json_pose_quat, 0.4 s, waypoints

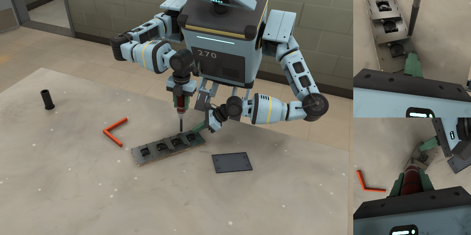R 457 -35 176, 1 0 -100, -1 100 0, 36. L 421 19 30, 27 -69 -67, -93 -36 -1, 0. Base. Camera 1352 357 921, -70 -32 -64, -42 91 0
{"right": {"position": [0.457, -0.035, 0.176], "rotation": [0.004, -0.007, 1.000, 0.002], "gripper": 0.036}, "left": {"position": [0.421, 0.019, 0.030], "rotation": [0.228, 0.751, -0.520, 0.337], "gripper": 0.000}, "base": [0.000, 0.000, 0.000]}

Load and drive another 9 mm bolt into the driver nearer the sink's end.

{"right": {"position": [0.457, -0.035, 0.171], "gripper": 0.027}, "left": {"position": [0.420, 0.020, 0.026], "rotation": [0.226, 0.753, -0.520, 0.333]}}
